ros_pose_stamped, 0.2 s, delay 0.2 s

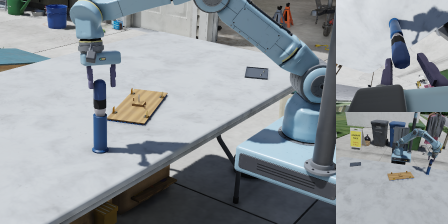R 514 445 204, -15 9 -98, -54 -84 0, 50. Base. Camera -459 1441 680, 54 -75 -37, -80 -60 4
pose: {position: {x: 0.5141, y: 0.4449, z: 0.2044}, orientation: {x: -0.955, y: 0.283, z: 0.085, w: 0.024}}
gripper: {position: 0.0502}
base: {forward: 0.0000, left: 0.0000, turn_left: 0.000}

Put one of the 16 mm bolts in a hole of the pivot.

pose: {position: {x: 0.5154, y: 0.4456, z: 0.2502}, orientation: {x: -0.955, y: 0.283, z: 0.085, w: 0.023}}
